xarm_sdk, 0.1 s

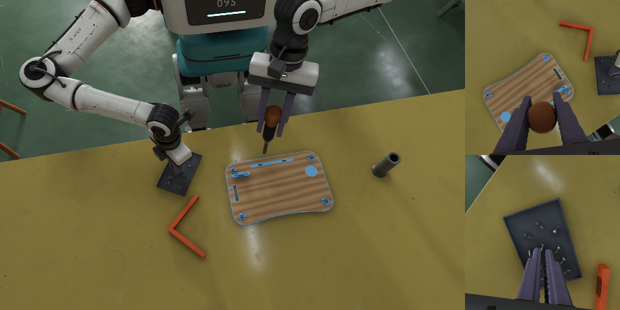R 420 -204 30, 4 -5 -100, 83 56 0, 7. L 472 51 288, 29 -13 -95, -40 -92 0, 35. Base. Camera 806 -93 871, -43 7 -90, 16 99 0
right.set_servo_cartesian([419.9, -204.5, 30.4, -180.0, 3.7, 124.3])
right.set_gripper_position(45)
left.set_servo_cartesian([472.2, 51.4, 288.2, 179.7, -18.5, -23.3])
left.set_gripper_position(231)
base.move(0.0, 0.0, 0.0)

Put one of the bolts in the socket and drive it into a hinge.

right.set_servo_cartesian([419.7, -204.7, 30.5, -180.1, 3.7, 124.2])
right.set_gripper_position(56)
left.set_servo_cartesian([463.3, 3.7, 285.2, 179.5, -19.6, -28.7])
left.set_gripper_position(164)
base.move(0.0, 0.1, 0.0)
